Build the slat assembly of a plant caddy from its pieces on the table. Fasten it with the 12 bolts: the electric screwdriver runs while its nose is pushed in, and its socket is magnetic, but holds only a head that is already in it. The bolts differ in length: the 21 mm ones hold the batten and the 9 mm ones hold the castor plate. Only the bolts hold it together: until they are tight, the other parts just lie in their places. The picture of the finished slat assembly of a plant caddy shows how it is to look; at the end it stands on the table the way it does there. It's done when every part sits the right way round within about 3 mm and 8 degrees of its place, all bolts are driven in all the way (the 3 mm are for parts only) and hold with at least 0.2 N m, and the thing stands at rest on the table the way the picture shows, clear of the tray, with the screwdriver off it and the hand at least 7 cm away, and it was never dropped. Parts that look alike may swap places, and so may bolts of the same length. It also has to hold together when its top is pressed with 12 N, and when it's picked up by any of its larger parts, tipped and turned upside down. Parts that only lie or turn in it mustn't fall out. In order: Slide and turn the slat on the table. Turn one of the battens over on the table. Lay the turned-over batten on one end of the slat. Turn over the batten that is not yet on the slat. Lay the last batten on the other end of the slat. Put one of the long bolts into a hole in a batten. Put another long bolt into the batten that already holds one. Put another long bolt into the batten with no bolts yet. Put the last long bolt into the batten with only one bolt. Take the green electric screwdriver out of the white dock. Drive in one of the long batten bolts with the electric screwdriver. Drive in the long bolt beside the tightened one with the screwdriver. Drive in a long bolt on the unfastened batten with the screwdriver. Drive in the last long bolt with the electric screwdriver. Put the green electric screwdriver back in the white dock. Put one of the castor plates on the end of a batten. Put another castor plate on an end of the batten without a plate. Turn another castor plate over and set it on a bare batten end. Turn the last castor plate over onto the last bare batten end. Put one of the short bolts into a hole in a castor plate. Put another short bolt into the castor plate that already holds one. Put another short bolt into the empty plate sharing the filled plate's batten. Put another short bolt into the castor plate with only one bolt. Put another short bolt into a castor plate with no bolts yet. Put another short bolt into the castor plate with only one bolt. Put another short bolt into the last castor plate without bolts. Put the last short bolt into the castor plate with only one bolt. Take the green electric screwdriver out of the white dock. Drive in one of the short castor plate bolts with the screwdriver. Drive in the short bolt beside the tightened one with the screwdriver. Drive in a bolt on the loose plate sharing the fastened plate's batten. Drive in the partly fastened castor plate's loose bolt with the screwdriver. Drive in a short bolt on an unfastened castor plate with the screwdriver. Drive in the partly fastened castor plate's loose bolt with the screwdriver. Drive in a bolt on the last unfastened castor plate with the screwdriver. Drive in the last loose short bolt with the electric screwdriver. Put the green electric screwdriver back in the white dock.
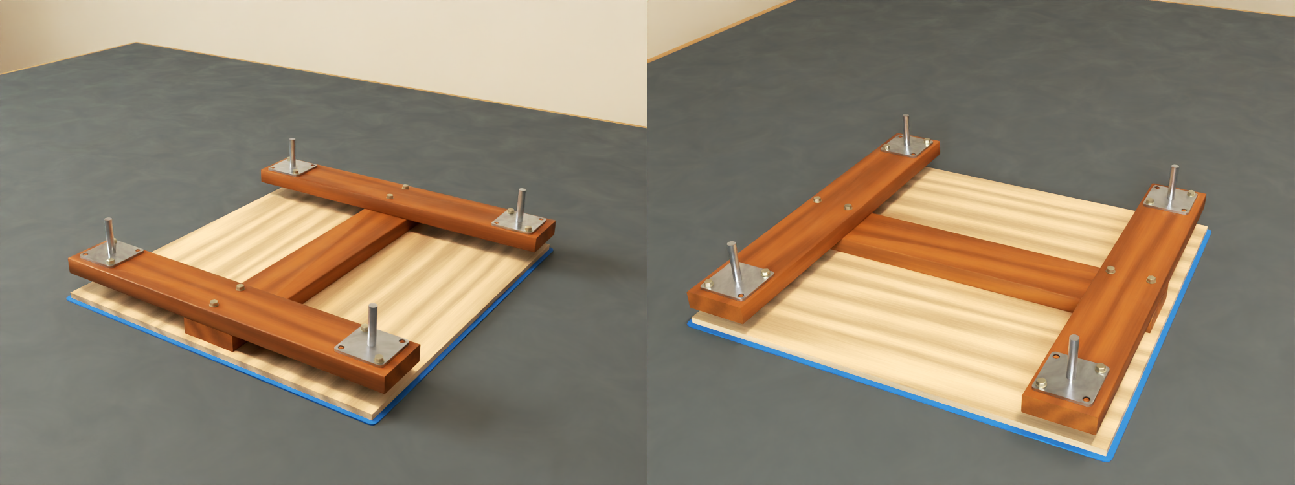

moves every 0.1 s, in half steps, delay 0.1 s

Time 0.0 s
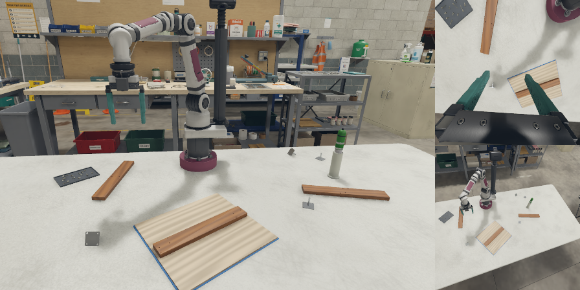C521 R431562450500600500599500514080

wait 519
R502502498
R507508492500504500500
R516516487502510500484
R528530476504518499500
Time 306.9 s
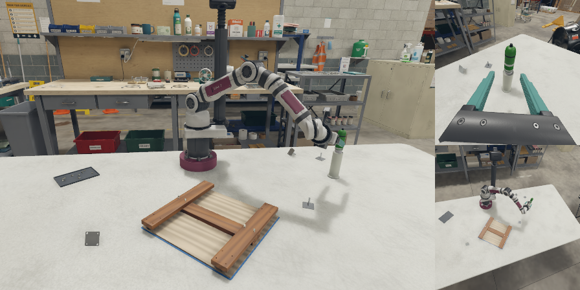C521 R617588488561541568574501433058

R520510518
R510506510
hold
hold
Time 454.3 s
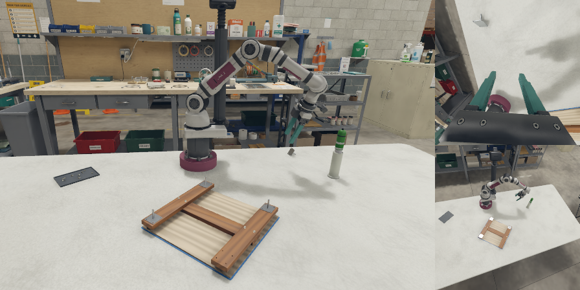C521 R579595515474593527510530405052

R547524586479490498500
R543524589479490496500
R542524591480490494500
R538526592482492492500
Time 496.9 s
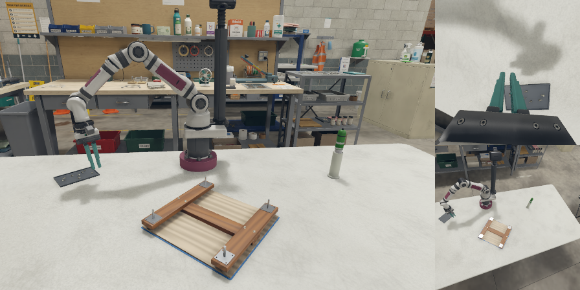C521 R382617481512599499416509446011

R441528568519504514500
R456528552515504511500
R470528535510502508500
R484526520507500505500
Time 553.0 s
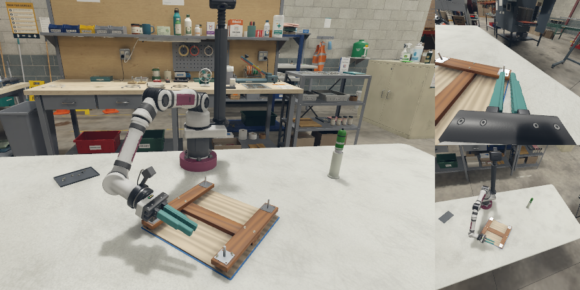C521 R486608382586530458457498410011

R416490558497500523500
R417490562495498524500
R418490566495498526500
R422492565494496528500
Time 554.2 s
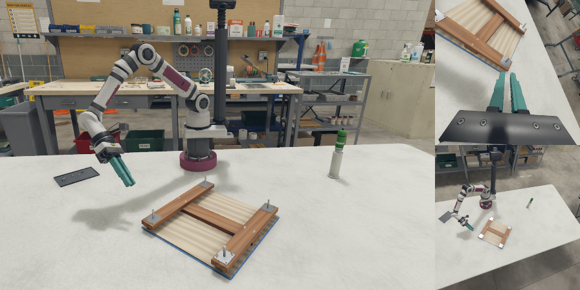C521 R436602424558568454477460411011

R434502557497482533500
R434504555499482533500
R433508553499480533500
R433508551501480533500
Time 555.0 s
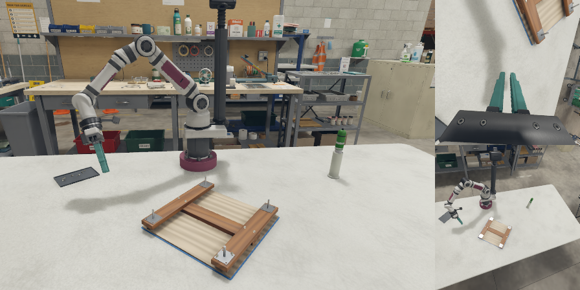C521 R408604447532587463523455414011

R423512553504478530500
R423514553506476529500
R423516553510476529500
R420516556510476529500
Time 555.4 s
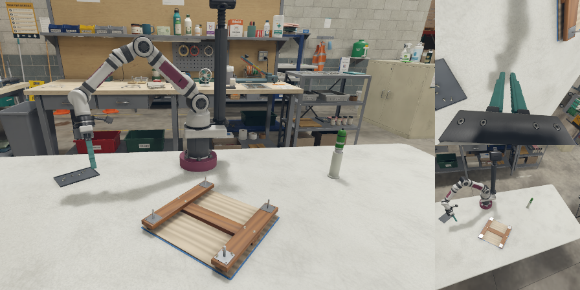C521 R390607460516594471549467419011

R417518562510476529500
R419520570514476526500
R419520574516476525500
R429524570513478524500
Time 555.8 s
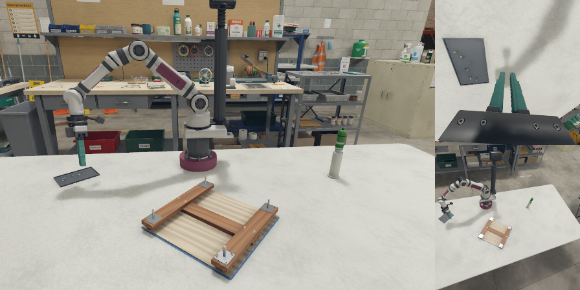C521 R375610472504598479566482427011

R440530564512482520500
R455538550511486514500
R468542533508492509500
R483542518503496505500
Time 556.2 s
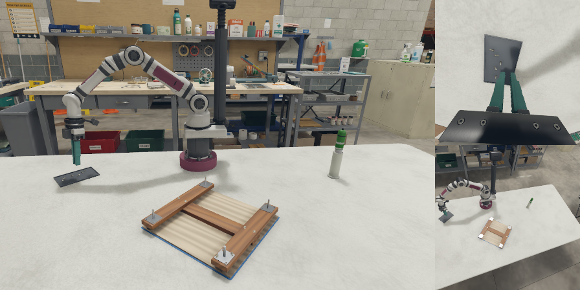C521 R362616485494599487577497436011

R493540508
R498532502
R500518500502500502500
R500508500
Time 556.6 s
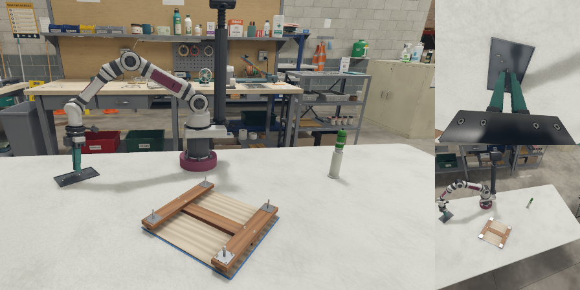C521 R360625487492599489578499437011

hold
hold
R500500500
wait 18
R503504504
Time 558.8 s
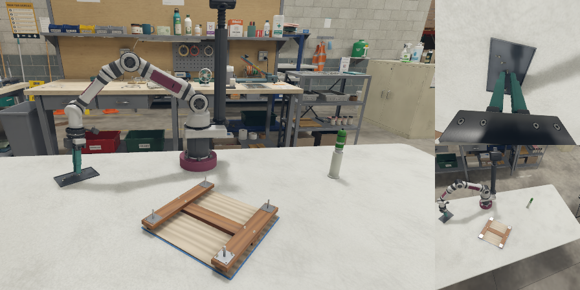C521 R360626487491599489578500437011

R506506507
R506510509
R506512509
R503514505
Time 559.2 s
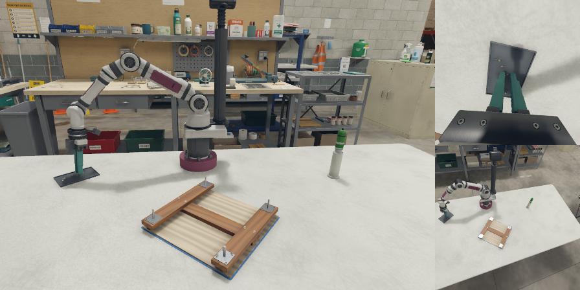C521 R361628489491599489578500437011

R502514502
R500510500
R500506500
hold
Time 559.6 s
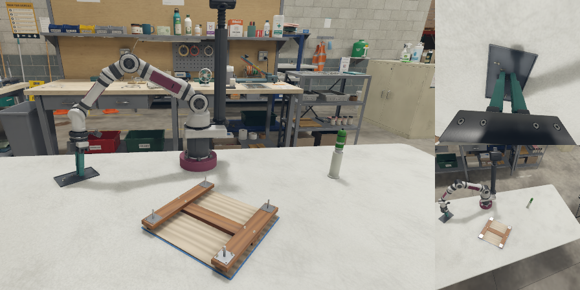C521 R361630489492599489578500437011

R500502500500500500489
hold
hold
hold
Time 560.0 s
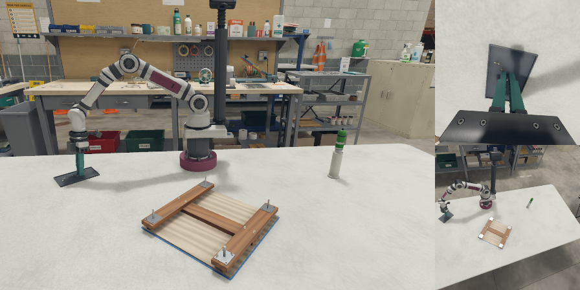C521 R361630489492599489578500437006

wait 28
R500500500
R500498500
R502490498
R505484495
R516480487497502496500
R529480473494504491500
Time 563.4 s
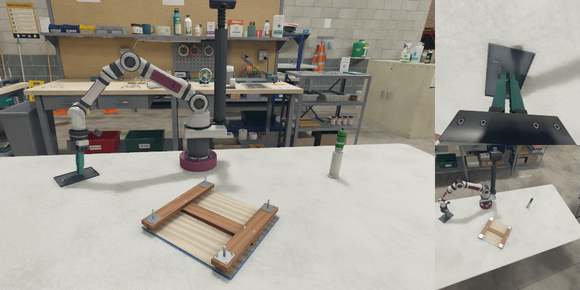C521 R362628488492599489578500437006

R551482459493506487500
R569484447490510484500
R584488442489512478500
R591490438489512476500
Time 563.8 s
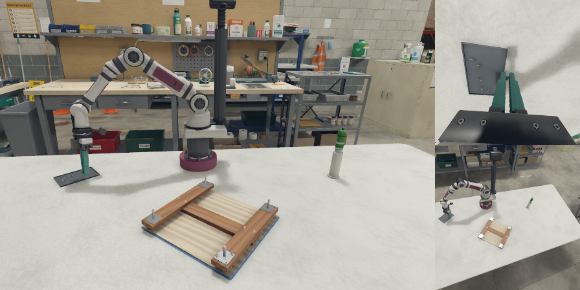C521 R374624479500599484573489433006

R594490440488514474500
R598490441490516471500
R601488444492516471500
R604488450492518471500
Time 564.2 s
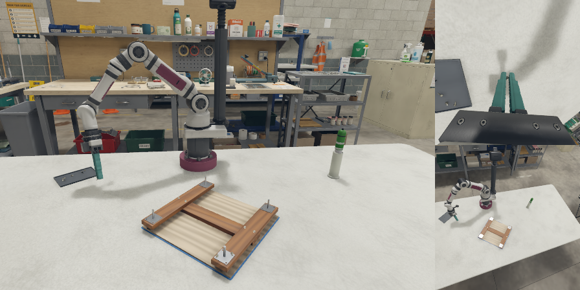C521 R395622466516596477562472426006

R603488456493520469500
R602488458495520466500
R600488459495520466500
R596490460497520466500
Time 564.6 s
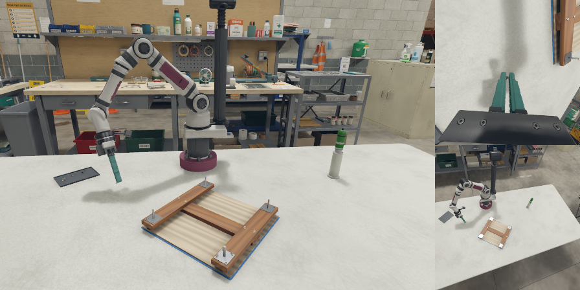C521 R417619456532590469542458420006

R592490462497522466500
R588490463499522467500
R586488464501520467500
R584488464503520467500
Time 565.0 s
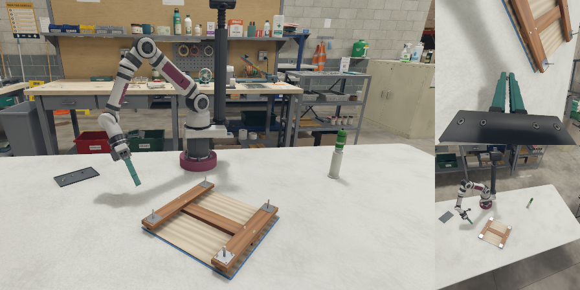C521 R437617448546580463518450415006

R586490464503520467500
R587490466505520466500
R589488465507520466500
R590490463507518466500
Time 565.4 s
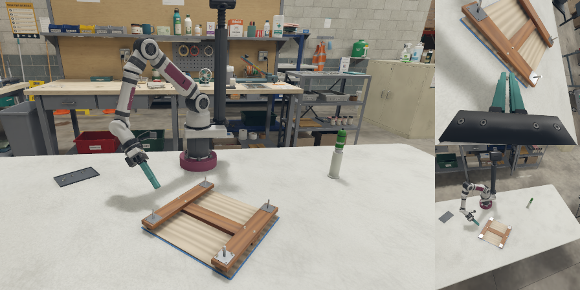C521 R455615441558570458494453412006

R594490460509516465500
R598488459510514467500
R600490461510512469500
R599494465510510471500
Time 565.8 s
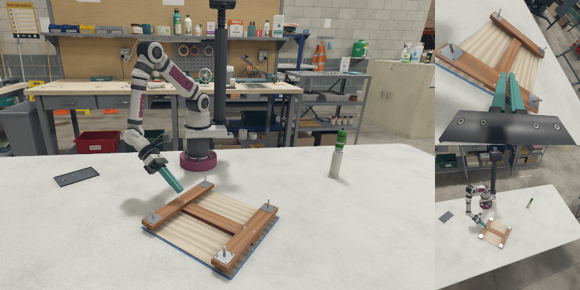C521 R476613432569558456474464411006

R600496469511508473500
R603498472511506475500
R604500478512504477500
R603498483512502479500
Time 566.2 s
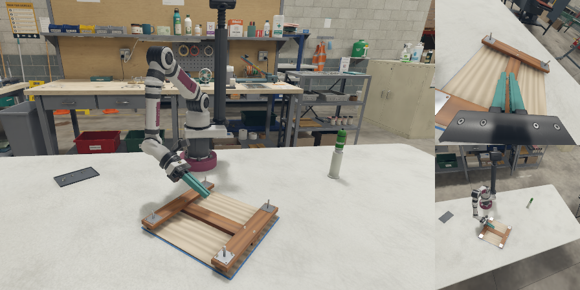C521 R498612425576548457464478410006

R604498489512500481500
R607500492510500481500
R604502497511500483500
R597504502511498485500
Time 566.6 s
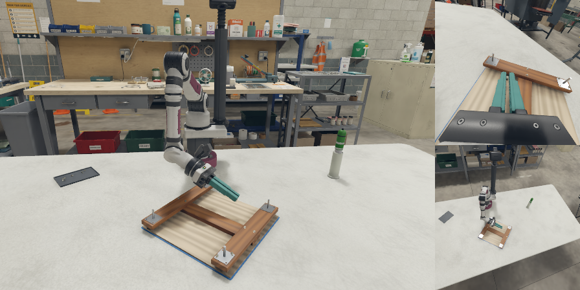C521 R521612423582542461461491408006

R581506506510498488500
R560512506506500491500
R540518506505500493500
R522522506
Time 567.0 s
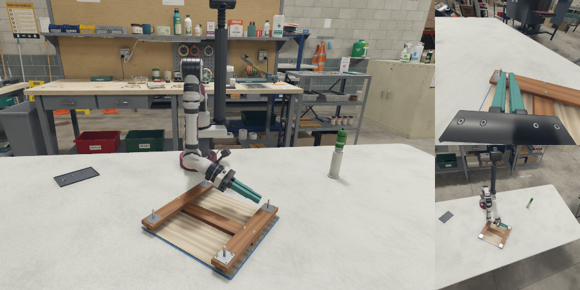C521 R538615424586537465462501408006

R509520502
R502514502
R500508500
hold
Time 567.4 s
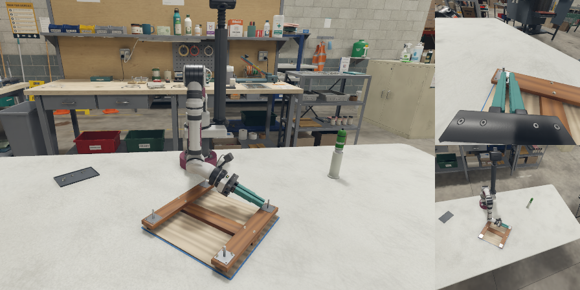C521 R539618424586537465462501408006

hold
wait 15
R500502500
R502504502
R502506502
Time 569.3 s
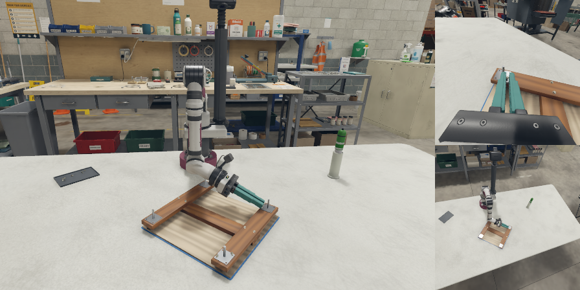C521 R539618424586537465462501408006

R500506500
R498506498
R498506500
hold
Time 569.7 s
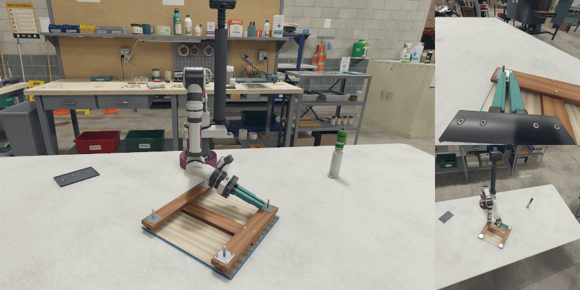C521 R539620424586537465462501408006

R500500500
hold
R500500500500500500514
R500500500500500500504
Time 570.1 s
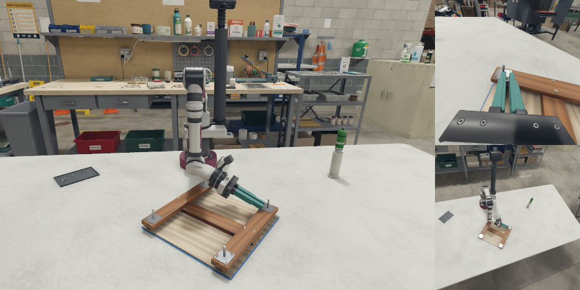C521 R539620424586537465462501408006

hold
hold
hold
hold
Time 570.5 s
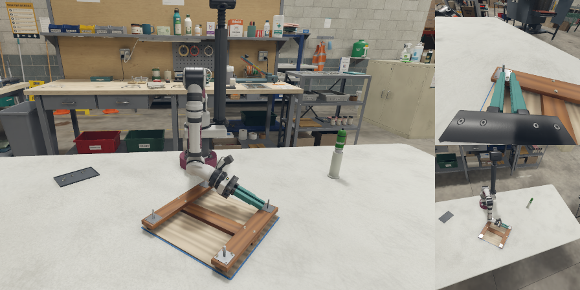C521 R539620424586537465462501408010

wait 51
R498498500
R498494500
R496490501
R490488502
R477488499498500500500
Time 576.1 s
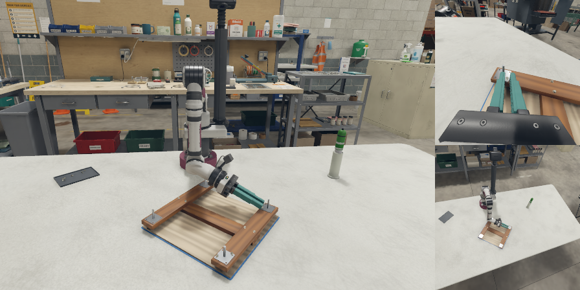C521 R538618424586537465462501408010

R462490496496502501500
R441494492496504503500
R422498490495504503500
R411500492493504504500
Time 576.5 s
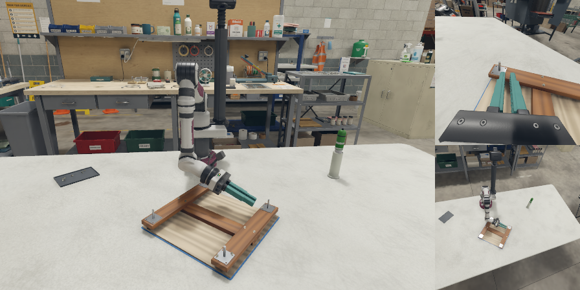C521 R530616424585537463460499408010

R403502496493504504500
R400504502493504506500
R402502508493504506500
R403500516491504506500
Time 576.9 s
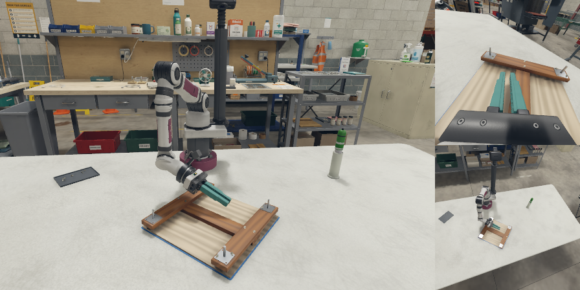C521 R509616423583537458458492410010

R403498522491504508500
R403500526492502510500
R406502530490500510500
R408502531490498512500
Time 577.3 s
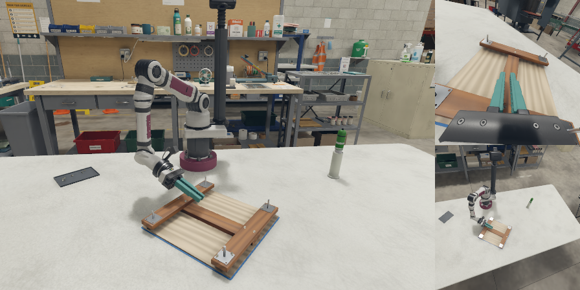C521 R488616428580538453456484412010

R411500535489498515500
R410500537487494517500
R408502540488492521500
R408504540489488525500
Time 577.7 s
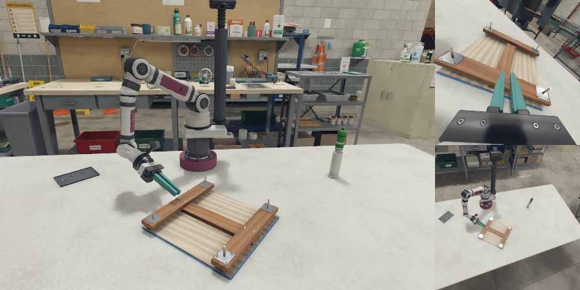C521 R468616436577541451460472413010

R407506542489486527500
R408506538490484529500
R411506533490482531500
R414506528492482530500
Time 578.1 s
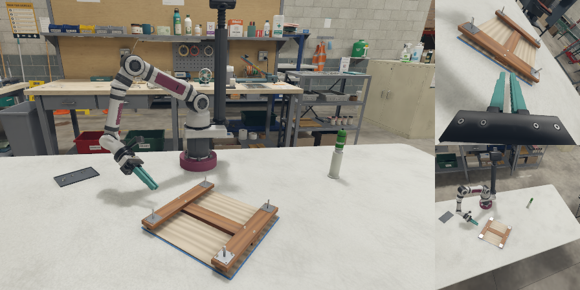C521 R445617445572553455477456413010

R415506524494482532500
R413508524494480532500
R411510523496480531500
R408508521499482533500
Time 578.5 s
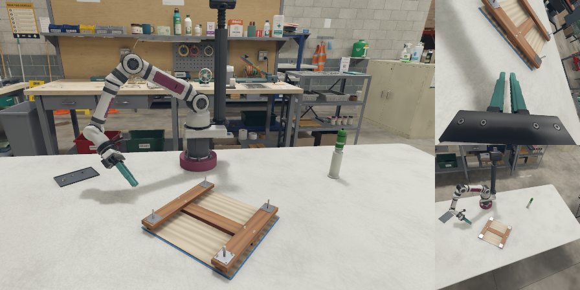C521 R429618450565564460497449414010

R404504522499484533500
R399504525499484533500
R397506528501484533500
R397506528503486532500
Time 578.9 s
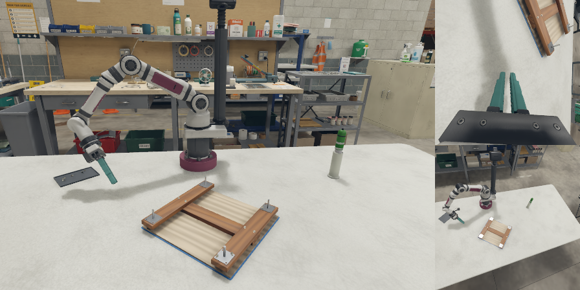C521 R408619456553578467520450416010

R396508528505488532500
R396506530505490532500
R395502534505492532500
R396500538506492529500
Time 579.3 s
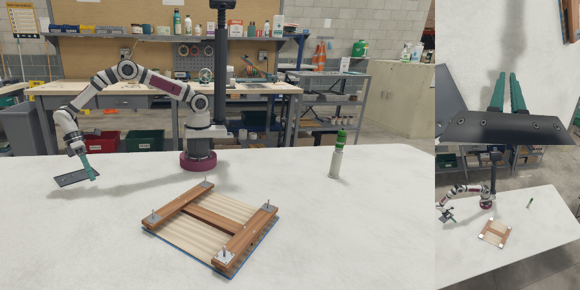C521 R386620462538589473538459417010

R398502542508492529500
R402502547508494529500
R406502550508496527500
R417506544507498523500
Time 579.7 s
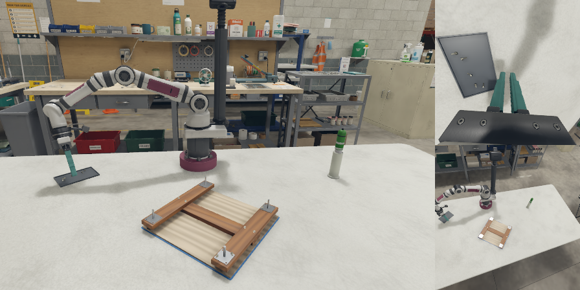C521 R365620472521596479550472418010

R432512535508498521500
R454518524505498515500
R472520514504500509500
R487518505
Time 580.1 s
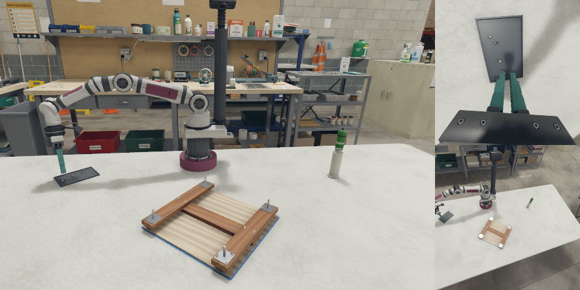C521 R351623480508598484555482418010

R496512499
R500506498
hold
hold
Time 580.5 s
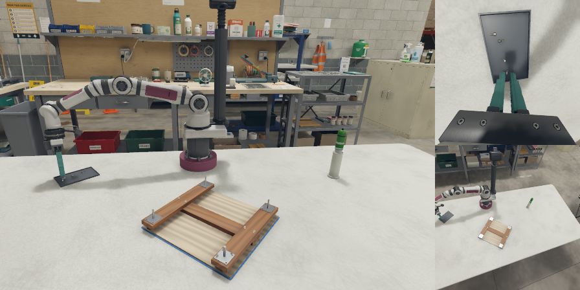C521 R349626480506599485555484418010

hold
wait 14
R502502502500498500500
R507506503504496499500
R509508506506496499500
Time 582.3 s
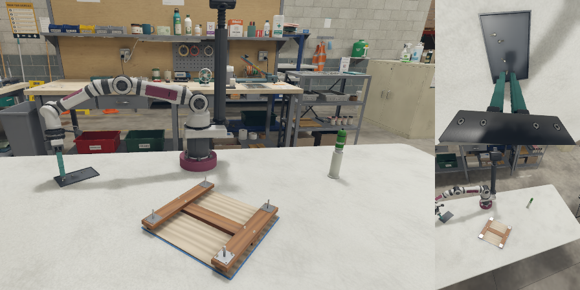C521 R349626481506599486555485418010

R509512506506496499500
R507514505504496501500
R504514501
R500510500502498500500
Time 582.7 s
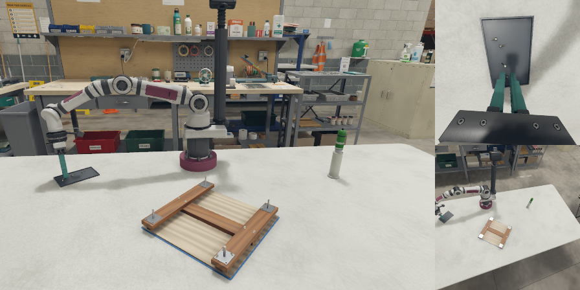C521 R351629482506599490558488419010

R500508500
R500504500500500500500
hold
hold
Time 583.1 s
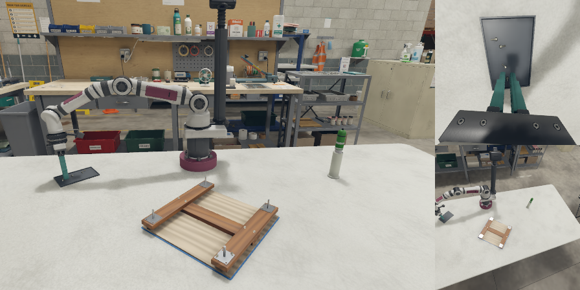C521 R351630482507599490558488420010

R500502500500500500490
hold
hold
hold
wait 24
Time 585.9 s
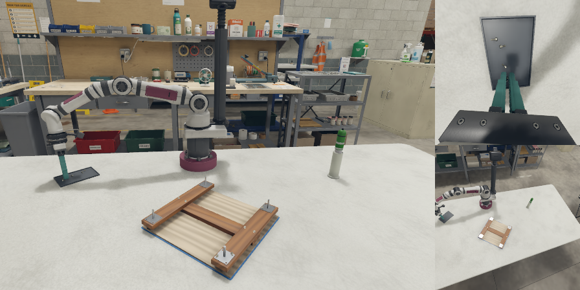C521 R351630482507599490558488420006

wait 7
R500498500
R500492500
R500482500
R502476498
R511472494502496498500
